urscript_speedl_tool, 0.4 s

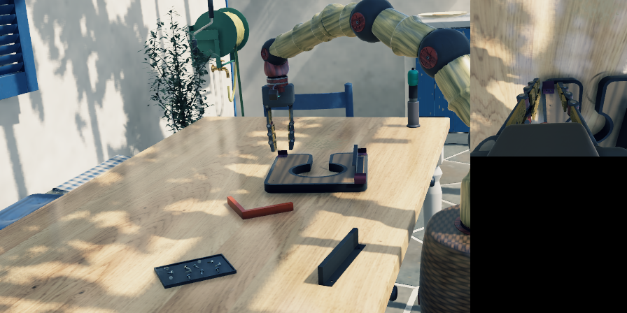R 103 528 2051, 1 100 -1, 98 -2 -18, 39. Base. Camera 591, -2 26 96, 100 8 0

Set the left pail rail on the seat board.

speedl(in_tool([-0.001, -0.001, -0.052, 0.00, 0.00, 0.00]), a=5)
rq_move(179)
set_base([0.000, 0.000, 0.000])
